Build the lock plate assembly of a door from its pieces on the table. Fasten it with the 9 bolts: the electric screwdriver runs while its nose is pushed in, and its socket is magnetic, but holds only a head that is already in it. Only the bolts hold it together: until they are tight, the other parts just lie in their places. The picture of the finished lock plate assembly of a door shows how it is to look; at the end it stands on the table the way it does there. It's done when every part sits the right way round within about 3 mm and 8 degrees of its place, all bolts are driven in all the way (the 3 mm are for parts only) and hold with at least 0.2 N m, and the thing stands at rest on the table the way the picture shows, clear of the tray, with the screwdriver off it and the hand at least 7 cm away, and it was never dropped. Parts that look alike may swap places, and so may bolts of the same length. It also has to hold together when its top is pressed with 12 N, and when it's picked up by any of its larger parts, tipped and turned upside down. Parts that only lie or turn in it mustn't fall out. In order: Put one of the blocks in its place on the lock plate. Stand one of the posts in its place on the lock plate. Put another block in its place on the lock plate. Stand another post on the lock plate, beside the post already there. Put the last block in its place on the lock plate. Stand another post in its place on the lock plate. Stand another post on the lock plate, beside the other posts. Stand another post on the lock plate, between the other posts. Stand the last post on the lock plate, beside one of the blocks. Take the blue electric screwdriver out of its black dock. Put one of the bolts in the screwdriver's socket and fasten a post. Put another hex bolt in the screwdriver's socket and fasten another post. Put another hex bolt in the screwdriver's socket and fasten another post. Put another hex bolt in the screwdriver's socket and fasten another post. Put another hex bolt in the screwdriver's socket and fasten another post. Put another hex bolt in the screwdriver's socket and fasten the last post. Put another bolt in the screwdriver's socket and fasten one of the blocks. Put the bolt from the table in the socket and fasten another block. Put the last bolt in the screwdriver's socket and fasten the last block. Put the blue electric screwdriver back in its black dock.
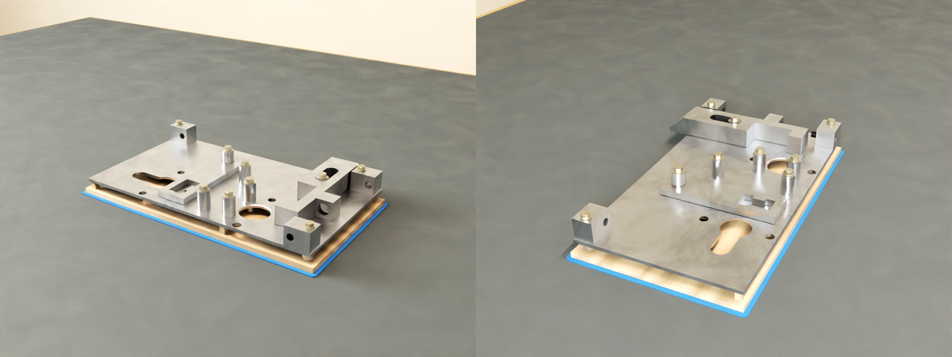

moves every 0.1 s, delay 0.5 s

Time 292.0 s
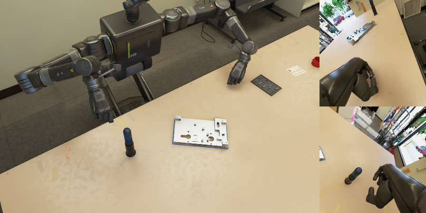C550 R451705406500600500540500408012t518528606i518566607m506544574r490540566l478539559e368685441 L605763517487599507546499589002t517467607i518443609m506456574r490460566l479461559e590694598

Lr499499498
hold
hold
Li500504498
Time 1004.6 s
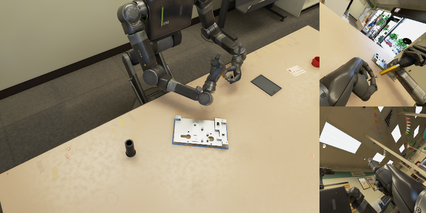C550 R567700500477461589579440494000t567594579i521535571m505530567r489526562l473539574e495733499 L592745504414519452451496587000t518462606i519449608m506456569r490458562l478460555e585742617

hold
L499498499
L499496498502500501500
L498495497504500502500
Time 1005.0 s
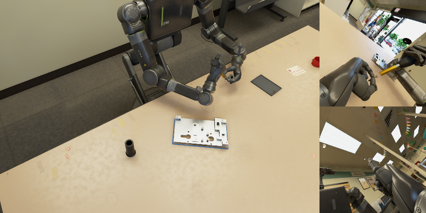C550 R567700500477461589579440494000t567594579i521535571m505530567r489526562l473539574e495733499 L592745504414519452451496587000t517462606i519448608m506456569r490458562l478460555e585742617

L498495497504500502500
L498496497503499501500t501499499
L498497498502499501500
L498497499i500502499
L499497499
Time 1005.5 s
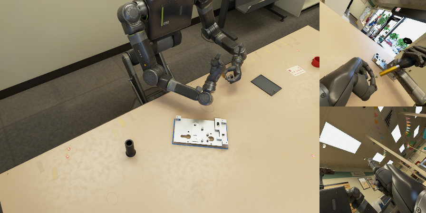C550 R567700500477461589579440494000t567594579i521535571m505530567r489526562l473539574e495733499 L592744503414519453451494587000t517462606i519448608m506456569r490458562l478460555e586742616

L499498499t500498499
L498499499
L497499499
L497499498
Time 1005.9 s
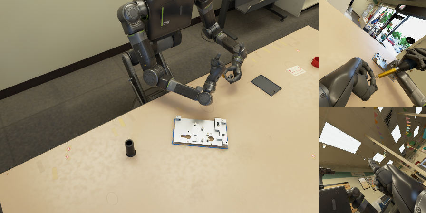C550 R567700500477461589579440494000t567594579i521535571m505530567r489526562l473539574e495733499 L591743502414519453450489586000t517462606i519448608m506456569r490458562l478460555e588741616

L496499498
L496499499
L496499500
L497499500
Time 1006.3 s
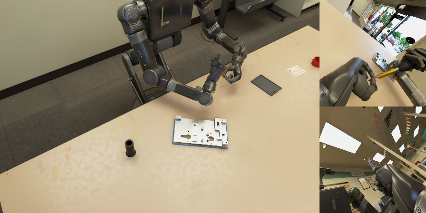C550 R567700500477461589579440494000t567594579i521535571m505530567r489526562l473539574e495733499 L591743502414519453450489586000t517462606i519448608m506456569r490458562l478460555e588741616

L497499499501501498500
L498498499502501496500
L500497500503500494500
L500497500504500492500
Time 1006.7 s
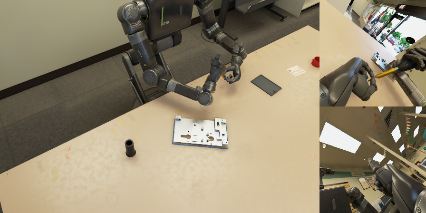C550 R567700500477461589579440494000t567594579i521535571m505530567r489526562l473539574e495733499 L590743501414519453450489586000t517462606i519448608m506456569r490458562l478460555e587741616

L499496500504501492500
Rl500500497 L500496501504501493500
L500496501503501494500
L500497500502500496500
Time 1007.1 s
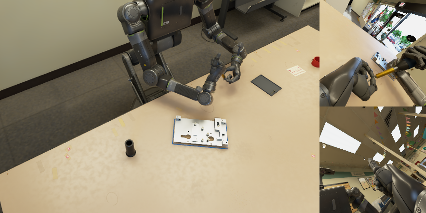C550 R567700500477461589580440494000t567594579i521535571m505530567r489526562l473539574e495733499 L590743501415524454450489586000t517462606i519448608m506456569r490458562l478460555e589740616

L499498499502502498500
L499498499504506501500
L499499498506510504500
L500499499506511505500
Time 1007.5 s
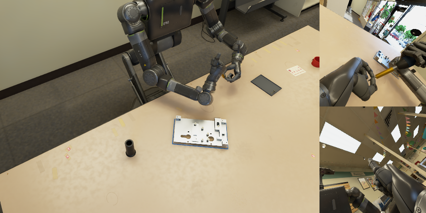C550 R567699500477461589580440494000t567594579i521535571m505530567r489526562l473539574e495733499 L590742501417536457450490586000t517462606i519448608m506456569r490458562l478460555e593738616

L500499499506511505500
L499499499506511504500
L499498499506511504500
L499499499506511504500
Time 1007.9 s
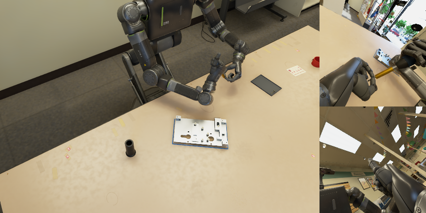C550 R567699500477461589579439494000t567594579i521535571m505530567r489526562l473539573e495733499 L590742501414537465457484589000t517462606i519448608m506456569r490458562l478460555e598737613

L500499499504508503500
L500498500502504502500
L499498501
hold
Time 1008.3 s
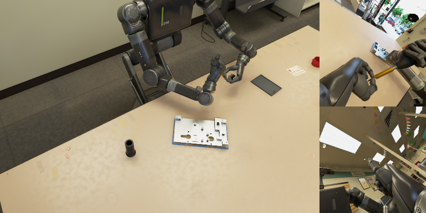C550 R567700500477461589579439494000t567594579i521535571m505530567r489526562l473539574e495733499 L590742501407533483474474593000t517462606i519448608m506456569r490458562l478460555e604734606

hold
hold
hold
hold
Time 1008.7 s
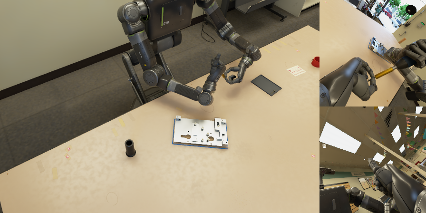C550 R567700500477461589579439494000t567594579i521535571m505530567r489526562l473539574e495733499 L590741502405530491482469593000t517462606i519448608m506456569r490458562l478460555e606733602

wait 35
L498499500t500499500i500501500
Lt500499500i500501500
Lt500501500i500499500
Rm500503493 L499499500t500502500i500498500
Lt500503500i500497500
Lt500507501i499491500m500500502r500500502l500500501
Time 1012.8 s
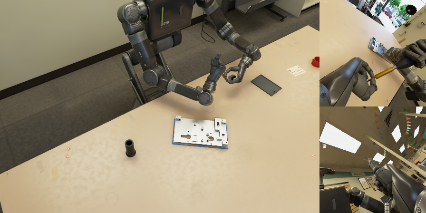C550 R567700500477461589579439494000t567594579i521535571m505530567r489526562l473539574e495733499 L590742502405530491482469593000t517462606i519448608m506456569r490458562l478460555e606733602

Lt500505501r500501503l500501503
Lt500502500m500501503r500501503
Lm500500502l501501503
Lm500500502r500500501
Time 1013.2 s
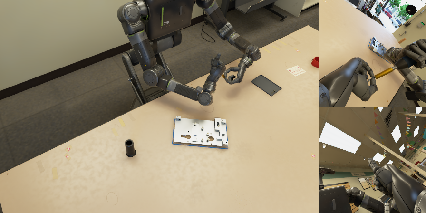C550 R567700500477461589579440494000t567594579i521535571m505530567r489526562l473539573e495733499 L590742501405530491482469593000t517464606i519446608m506456569r490458562l478460555e606733602

L500499501m500499502r500500501
L503498501
L507498502m500500501
L511499502
R499498497 L510500499500501497500
